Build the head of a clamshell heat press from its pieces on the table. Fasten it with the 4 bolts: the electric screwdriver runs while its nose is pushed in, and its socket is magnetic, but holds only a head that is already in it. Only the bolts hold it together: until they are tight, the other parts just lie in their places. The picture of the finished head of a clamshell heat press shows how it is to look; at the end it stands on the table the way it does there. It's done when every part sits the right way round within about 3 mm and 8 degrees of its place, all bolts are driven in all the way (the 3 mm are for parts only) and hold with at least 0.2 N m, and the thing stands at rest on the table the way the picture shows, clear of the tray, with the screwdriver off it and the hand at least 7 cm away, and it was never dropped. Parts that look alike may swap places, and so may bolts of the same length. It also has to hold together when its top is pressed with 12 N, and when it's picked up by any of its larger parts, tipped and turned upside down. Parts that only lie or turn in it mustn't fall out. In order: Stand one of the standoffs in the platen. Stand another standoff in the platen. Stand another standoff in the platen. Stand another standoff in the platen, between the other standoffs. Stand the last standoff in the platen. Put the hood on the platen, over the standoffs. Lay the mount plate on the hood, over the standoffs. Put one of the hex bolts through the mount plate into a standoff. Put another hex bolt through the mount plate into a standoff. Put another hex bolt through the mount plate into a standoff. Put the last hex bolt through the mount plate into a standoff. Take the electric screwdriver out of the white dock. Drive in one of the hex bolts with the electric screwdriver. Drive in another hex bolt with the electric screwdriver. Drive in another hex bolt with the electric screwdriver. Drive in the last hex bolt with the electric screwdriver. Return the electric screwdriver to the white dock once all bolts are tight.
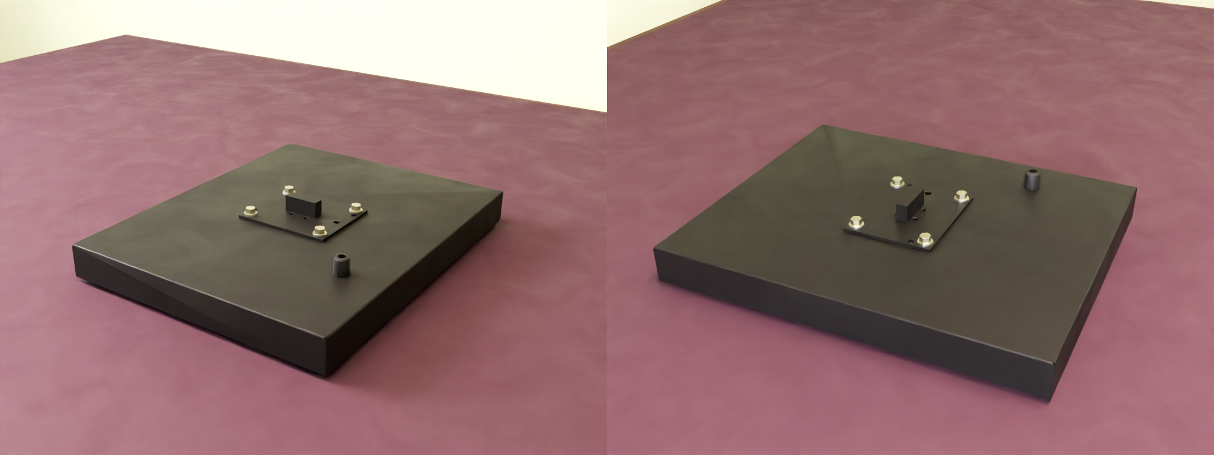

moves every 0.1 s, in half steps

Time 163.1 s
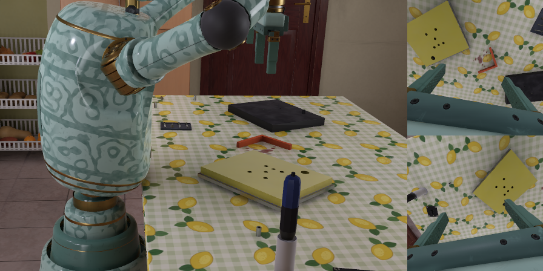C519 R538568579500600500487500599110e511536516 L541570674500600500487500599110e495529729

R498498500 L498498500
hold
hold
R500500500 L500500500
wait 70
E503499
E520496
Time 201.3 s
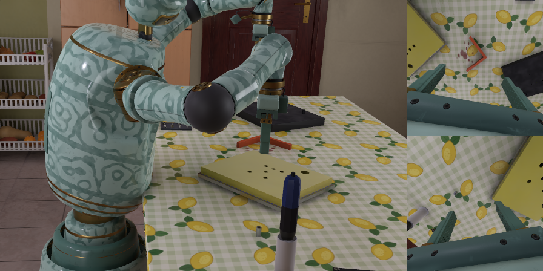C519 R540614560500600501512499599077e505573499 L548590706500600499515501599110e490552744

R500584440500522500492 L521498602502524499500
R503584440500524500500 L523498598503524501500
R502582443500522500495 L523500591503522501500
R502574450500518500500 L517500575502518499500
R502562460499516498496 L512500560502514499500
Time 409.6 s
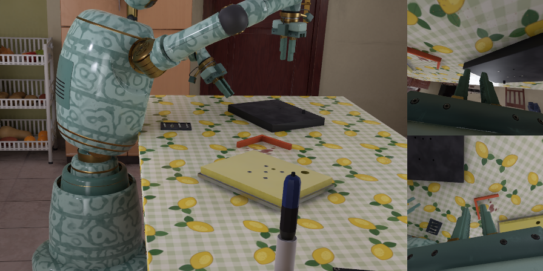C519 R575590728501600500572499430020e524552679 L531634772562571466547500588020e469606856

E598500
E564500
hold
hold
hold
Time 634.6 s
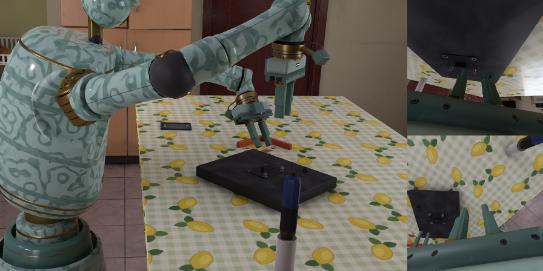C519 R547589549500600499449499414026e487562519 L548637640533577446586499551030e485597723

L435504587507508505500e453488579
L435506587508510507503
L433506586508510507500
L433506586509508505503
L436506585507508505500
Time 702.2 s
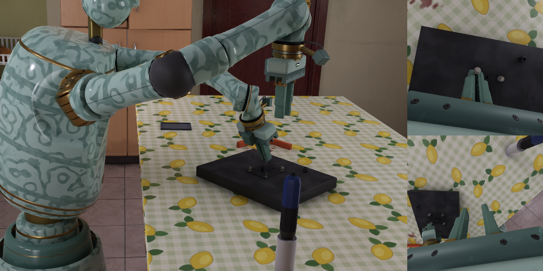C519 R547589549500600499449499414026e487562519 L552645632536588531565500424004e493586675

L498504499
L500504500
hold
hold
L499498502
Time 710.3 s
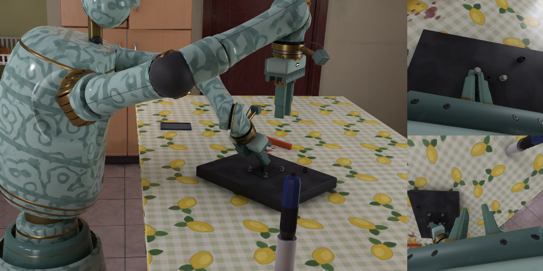C519 R547589549500600499449499414026e487562519 L551648631551574544565501424004e492588670

E450500
E416500
E389500
E375500
E378500
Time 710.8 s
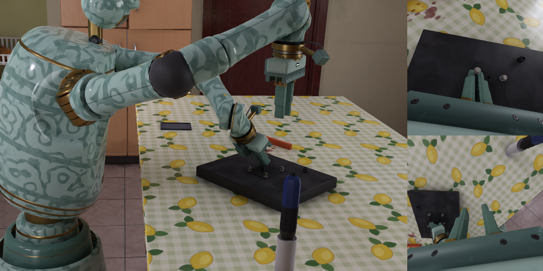C519 R547589549500600499449499414026e487562519 L551648631551574544565501424004e492588670

E397500
E430500
hold
hold
hold
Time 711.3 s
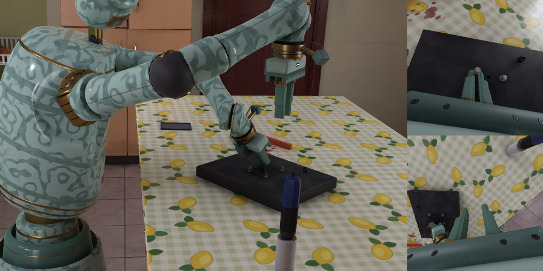C519 R547589549500600499449499414026e487562519 L551648631551574544565501424004e492588670

hold
hold
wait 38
R498498496500500500505 L498498501500500500516
R498500487
R499500471500500500504 L498494501
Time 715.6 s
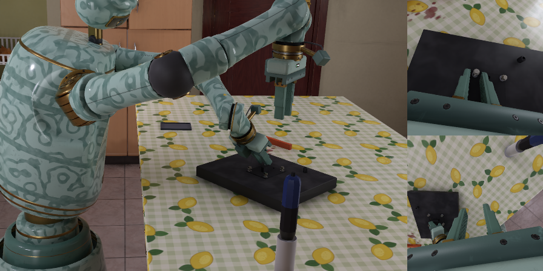C519 R547589547500600499449499414033e487562518 L551647631551574544565501424020e492588670

R499500453 L500486500
R498500434500500500509 L500472500
R499502413 L498452501
R499504403500500500509 L498432501
R497504399 L498412505
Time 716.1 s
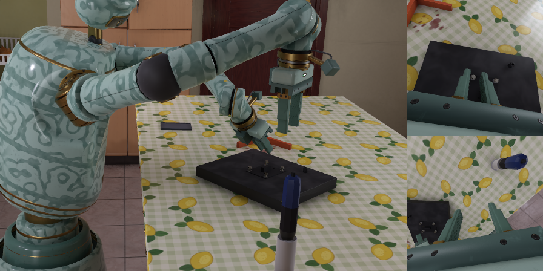C519 R547590525500600500449500414051e482562513 L551635631551574544565501424020e492582671

R499502398500500500508 L494404514498496501500e494436514
R499504400 L488406530496490504500
R499504409497500499506 L484418553493484508500
R499506422 L479438575490480512500
R499508436499500498504 L474456591488476512500
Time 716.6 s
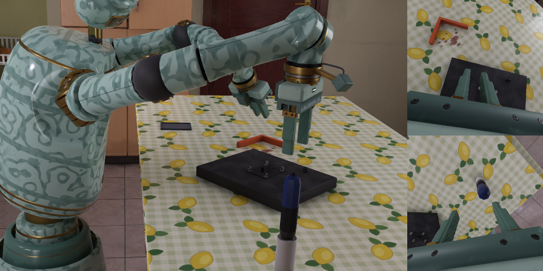C519 R547592500500600500449500414069e480562511 L547614645541580544573500432020e490565682

R500510446 L470466597487472513500
R500510460498500501500 L468472598486472512500
R501512479 L468474598484472512500
R500510496 L468474598484470512500
L468476598483470511500
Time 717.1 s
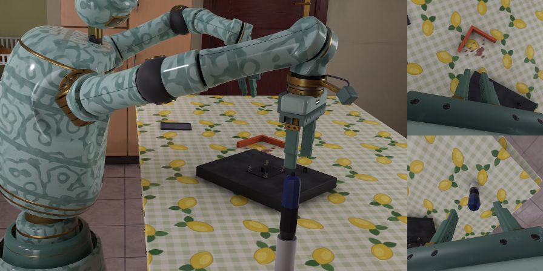C519 R547595493499600500449499414069e481563512 L539606671522589540588500453020e484556705

R497500499 L470480597483470511500
L469486600482472509500
L470494602482470509500
L471498599481470507500
L470500597482472504500
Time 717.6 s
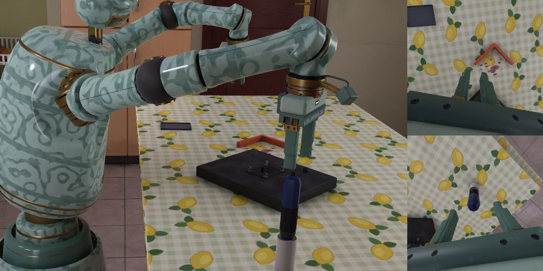C519 R547595493499600500449499414069e481563512 L531603698507596527598499478020e473555728

L470502597482472504500
L472502596480470505500
L472502596481472503500
L475502593482474500500
L476500586482474500500
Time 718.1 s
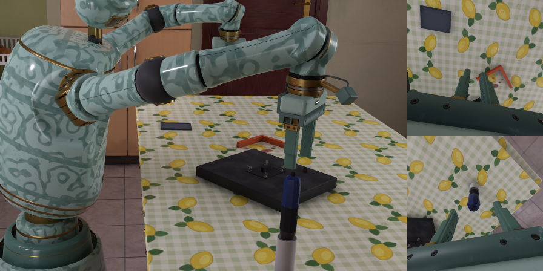C519 R547595493499600500449499414069e481563512 L525604722500599511600500501020e459561746

L478500573485478501500
L483498560488482499500
L486498545493486499500
L492498529496492500500
L495500516497496499500
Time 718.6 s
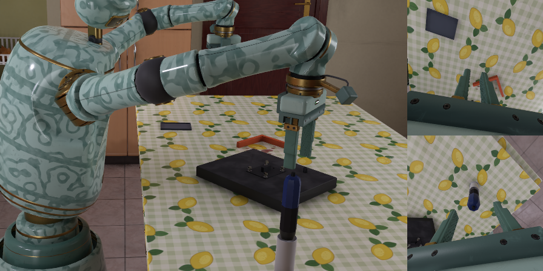C519 R547595493499600500449499414069e481563512 L520604737500600500599500517020e451564752

hold
hold
hold
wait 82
R500500500500500500503
R498504501500496500500
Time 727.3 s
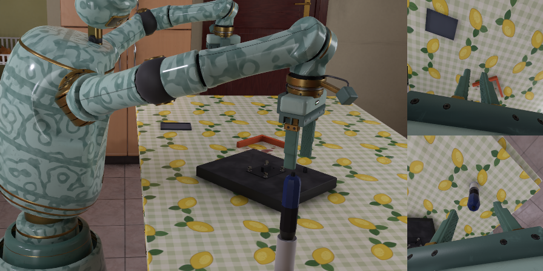C519 R547595493499600500449499414069e481563512 L520604737500600500598500517020e451565753

R497508504500490500490
R496516504499484498500
R495526507499478498492
R493542508502474499500
R495556507502476499494
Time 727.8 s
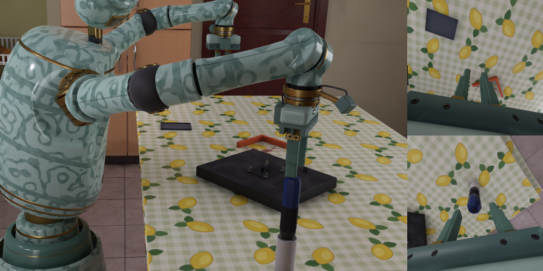C519 R546602495500600499465499406054e478567507 L520604737500600500598500517020e451565753

R497564504500486500500
R499564503
R498556501
R497542499
R497528499
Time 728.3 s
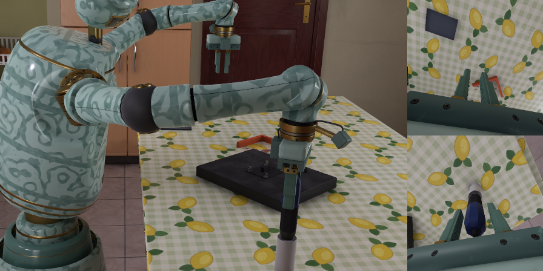C519 R546617496500600499470499404048e475576503 L520604737500600500598500517020e451565753

R498516501502500499503
R498506501
R500500500500500500495
hold
R498500501500500500460
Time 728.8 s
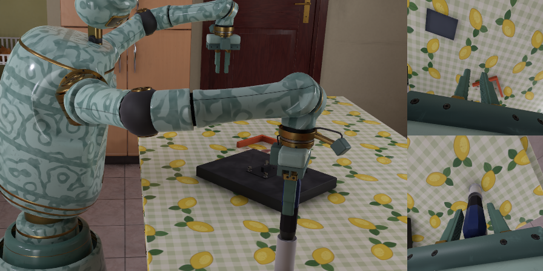C519 R546620496500600500470500404046e475577503 L520604737500600500598500517020e451565753

R497500499500500500460
R497500499500500500490
R498500501500500500490
R498500501500500500490
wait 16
R497496499
R497486499
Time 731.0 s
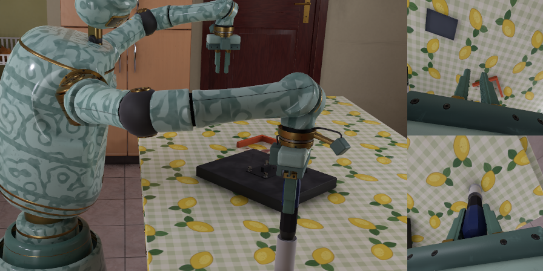C519 R546620496500600499470500404031e475577503 L520604737500600500598500517020e451565753

R500470500
R500448500
R498428501
R500410500
R500400504500498500500
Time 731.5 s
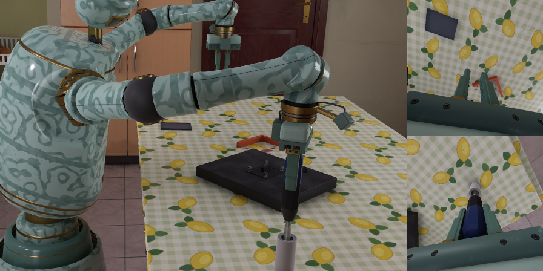C519 R546606495500600500470500405031e477570506 L520604737500600500598500517020e451565753

R499398516500496500500
R499418538498490501500
R498458572497480499500
R498490595500474500500
R499502601502472499500
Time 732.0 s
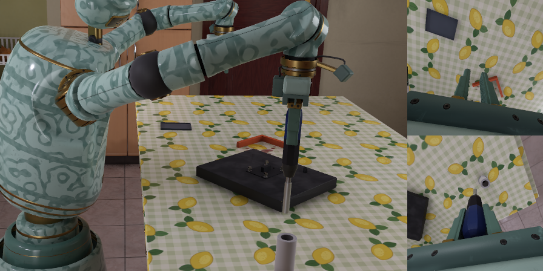C519 R546590510500600499484499401031e478561511 L520604737500600500598500517020e451565753

R500504603502472499500
R499504606500472500500 L498498501
R498504604501472502500
R498504604501472502500
R499504606502472499500
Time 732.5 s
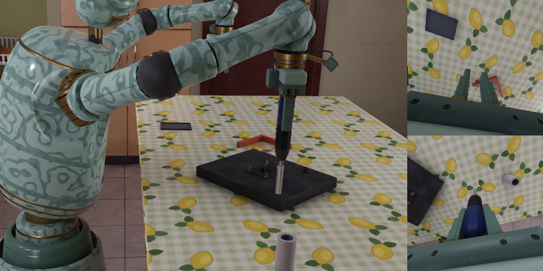C519 R547592537500600499510499400031e482561514 L520604737500600500598500517020e451565753

R499506606502472499500
R498506604502472499500
R499504606500472500500
R499504606500472500500
R499506606502472499500
